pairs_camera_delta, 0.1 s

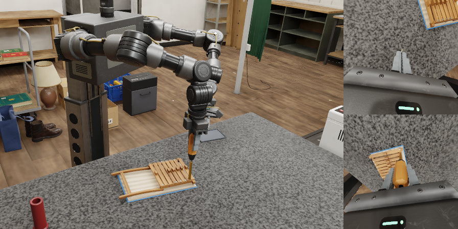R 81 116 1208, -8 90 43, 36 43 -83, 31. L 161 81 1524, -11 98 -17, -99 -10 7, 2. Base. Camera 829, 5 -90 -44

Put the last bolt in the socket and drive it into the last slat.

R: position x=+0 y=+4 z=+2 rotation rx=+0.1 ry=+0.0 rz=-0.1 grip=-31 | L: position x=-33 y=+13 z=-39 rotation rx=-17.5 ry=+3.8 rz=+5.2 grip=+1 | base forward=+0 left=+0 turn_left=+0.0
